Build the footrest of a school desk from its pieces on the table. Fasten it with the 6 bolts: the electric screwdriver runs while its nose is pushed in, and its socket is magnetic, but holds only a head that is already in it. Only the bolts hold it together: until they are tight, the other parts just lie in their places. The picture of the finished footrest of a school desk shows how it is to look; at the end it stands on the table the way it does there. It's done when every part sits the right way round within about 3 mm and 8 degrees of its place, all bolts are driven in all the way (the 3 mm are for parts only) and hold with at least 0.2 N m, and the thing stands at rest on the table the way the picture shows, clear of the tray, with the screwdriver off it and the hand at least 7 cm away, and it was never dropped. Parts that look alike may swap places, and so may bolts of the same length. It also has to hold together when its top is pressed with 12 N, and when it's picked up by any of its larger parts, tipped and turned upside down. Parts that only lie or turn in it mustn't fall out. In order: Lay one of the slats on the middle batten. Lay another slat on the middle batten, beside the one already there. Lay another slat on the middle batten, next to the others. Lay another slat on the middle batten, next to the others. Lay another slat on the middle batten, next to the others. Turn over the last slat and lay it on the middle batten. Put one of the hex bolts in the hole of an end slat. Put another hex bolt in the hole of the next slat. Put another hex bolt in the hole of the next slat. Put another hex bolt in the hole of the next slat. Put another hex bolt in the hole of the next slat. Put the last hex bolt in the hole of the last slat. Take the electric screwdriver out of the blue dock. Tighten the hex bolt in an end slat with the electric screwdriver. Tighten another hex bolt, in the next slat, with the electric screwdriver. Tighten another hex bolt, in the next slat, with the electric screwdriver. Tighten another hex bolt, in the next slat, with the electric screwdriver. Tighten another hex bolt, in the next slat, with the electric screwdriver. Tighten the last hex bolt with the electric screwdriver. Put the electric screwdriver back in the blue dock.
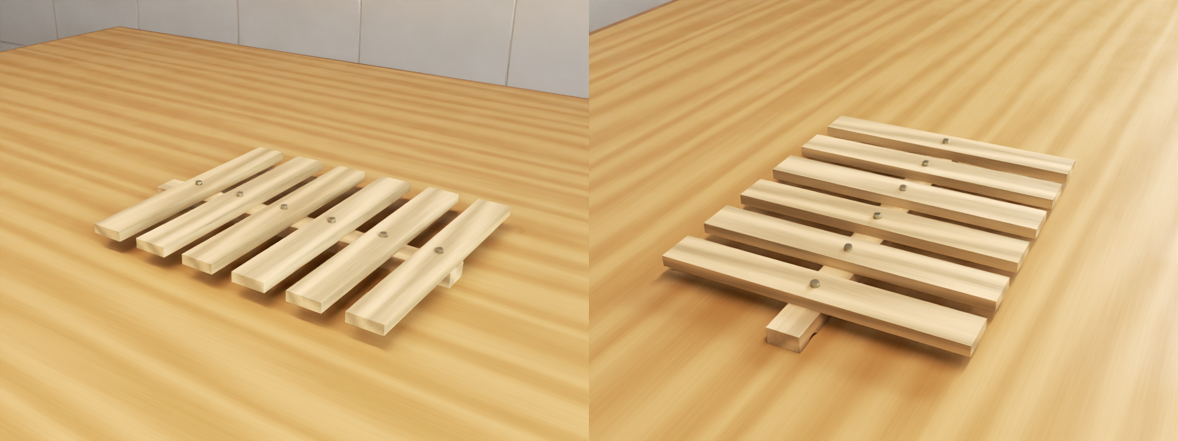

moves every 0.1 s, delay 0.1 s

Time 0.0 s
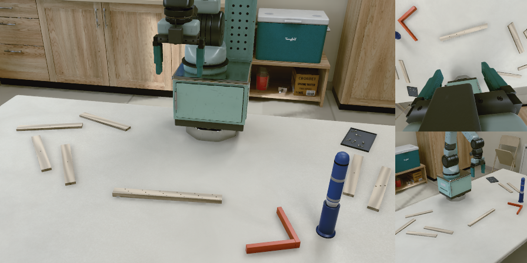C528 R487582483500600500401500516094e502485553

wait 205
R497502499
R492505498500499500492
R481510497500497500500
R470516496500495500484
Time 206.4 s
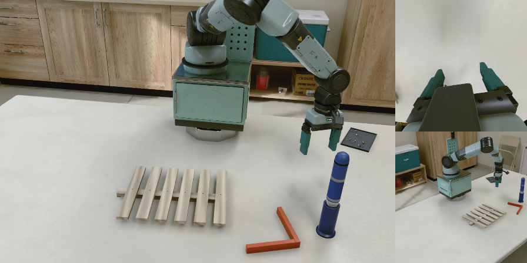C528 R596648504500600500596500528087e534538493

R544496535500494500500
R545497537500494500503
R544499537500493500500
R544499536500493500500
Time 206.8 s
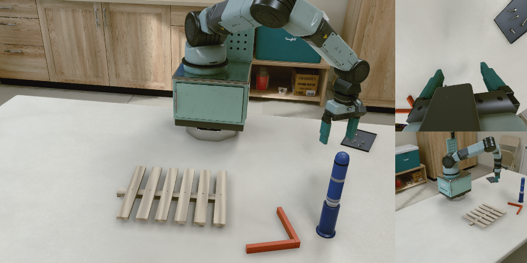C528 R614647518500600500593500537090e550541500

R544499537500493500500
R541499537500494499500e535515520
R542499541500493499500
R539501541500493500500
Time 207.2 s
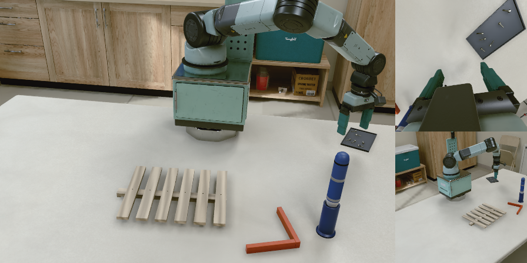C528 R630647532500600500589500545090e562545506

R538503542500493500500
R534505538500494499500
R527507532500495499500
R520508524500496499500
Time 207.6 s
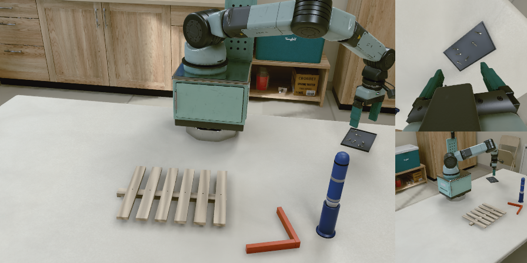C528 R645648548500600500585500553090e576552518

R512508515500498500500
R505505506
R501503502
hold
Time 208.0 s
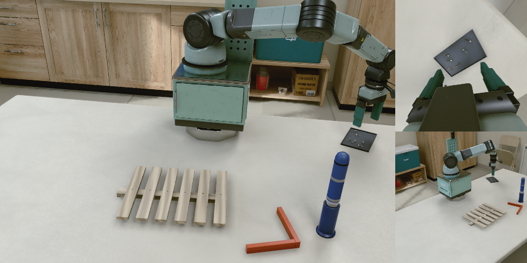C528 R649651553500600500583500555090e582556524

hold
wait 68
R500500500500500500497
R500500499500501500500
R500500498500503500487
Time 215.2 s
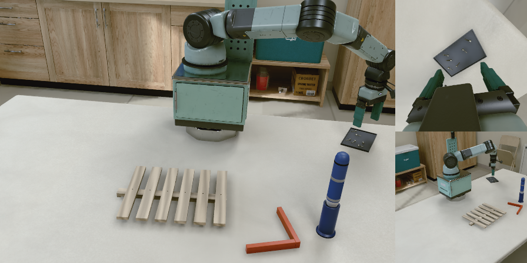C528 R649651553500600500584500555090e582556524

R499501497500507500500
R499502496500512500500e498502497
R499505495500515500500
R499507494500517500465
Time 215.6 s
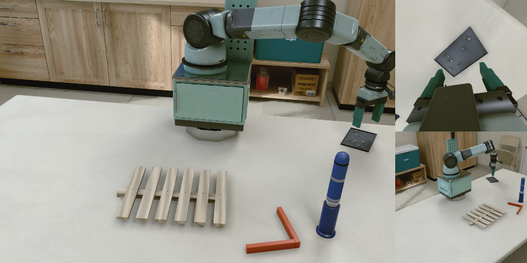C528 R649651552500600500590500544079e581556524

R499508494500518500500
R499507494500519500478
R499507495500519500500
R498507495500518500496
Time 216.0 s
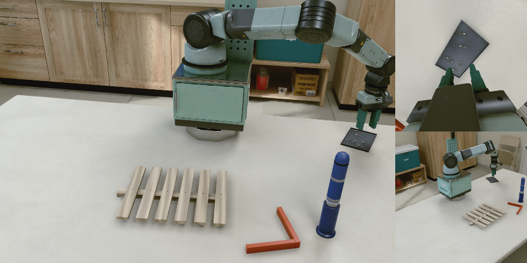C528 R648654549500600500598500519041e581557523

R499508495500518500500
R499508494500519500500
R499508494500518500500
R499509494500518500500
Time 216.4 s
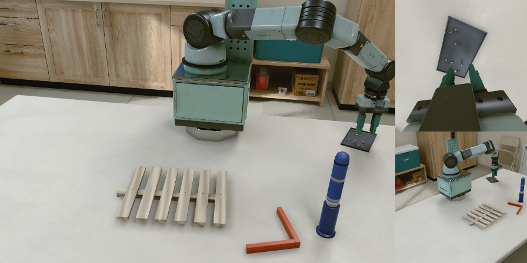C528 R648658547500600500600500493037e581558523

R499510495500516500500
R500510496500513500500e501507499
R500509497500508500500
R501508499500504500500
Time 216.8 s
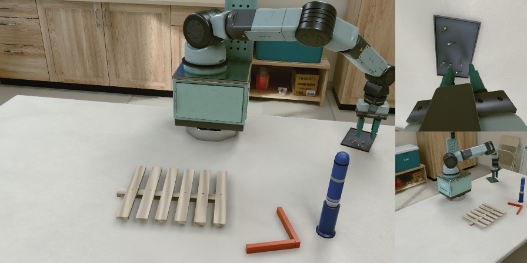C528 R647662545500600500596500473037e582559523

hold
hold
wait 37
R500501500500500500479
R500503500
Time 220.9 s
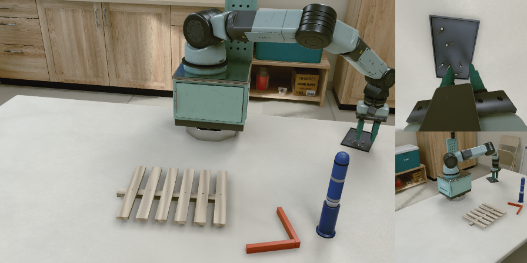C528 R648663545500600500596500471037e582561524

R499506500
R499508499
R499509499
R500508500
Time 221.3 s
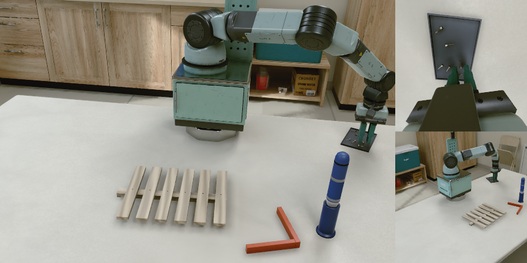C528 R647666545500600500596500471016e582562524

R500507500
R500506500
R500504500
hold
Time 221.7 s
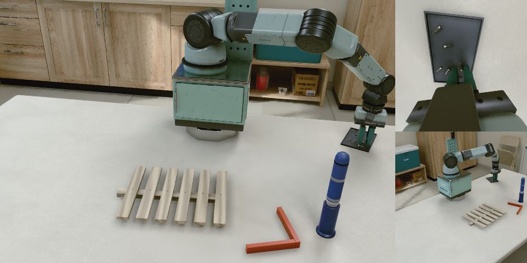C528 R647668545500600500596500471016e583564524

R500500500500500500484
hold
hold
hold
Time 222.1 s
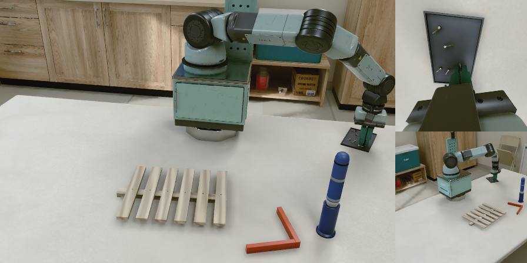C528 R647669545500600500596500471006e583564524

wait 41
R500498500
R500494499
R494488497498501500500
R485483493497503500500
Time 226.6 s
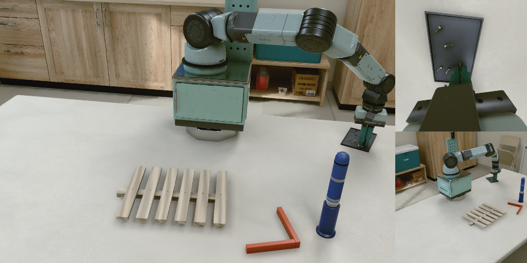C528 R646666545500600499596500471006e582562524

R472484488495505502500
R460487482494508503500e484469488
R451489479492509504500
R447491475491510504500
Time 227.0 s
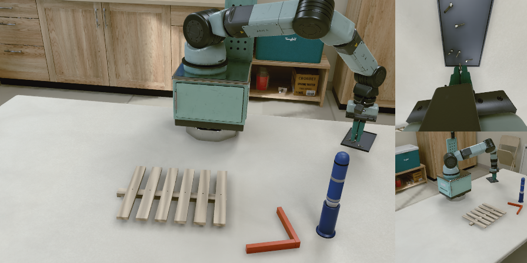C528 R632661538497600491592499461006e576549520

R447492476491509504500
R446493477492509505500
R445493478492510505500e484476496
R444494479492510506500
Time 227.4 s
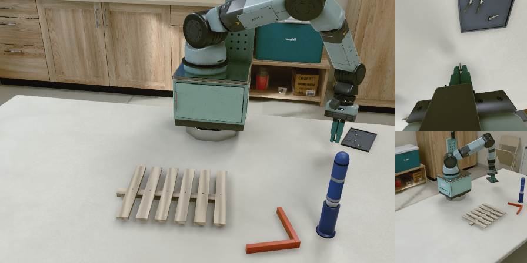C528 R610657529490597480586499450006e570537519

R443495478492510506500
R444495477492510506500
R444495477492510506500
R444494478492510507500
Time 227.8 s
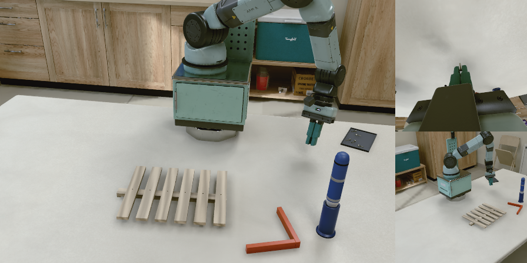C528 R590656521480594473580499439006e565531518

R445494479493510507500
R444494481493510507500e487492494
R445495480493510507500
R445496478493510508500
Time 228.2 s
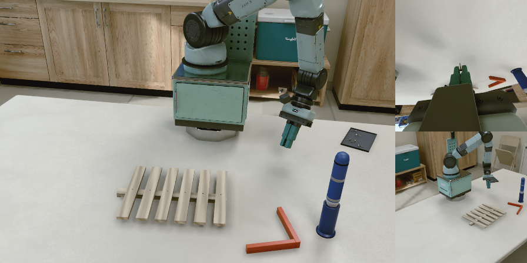C528 R564653512466588467569499428006e559526516

R445497477493510508500
R445498477494510508500
R445498478494510508500
R445498479494510509500
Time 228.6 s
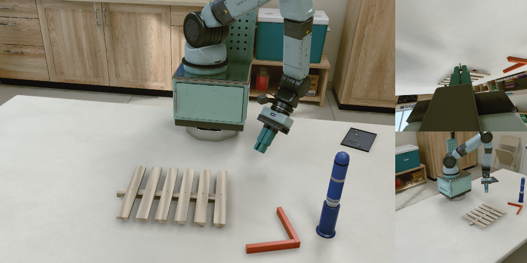C528 R544652503453581465559500420006e555525513

R445499479494510509500
R444499479495510509500
R443499479495510509500
R445499480495510509500
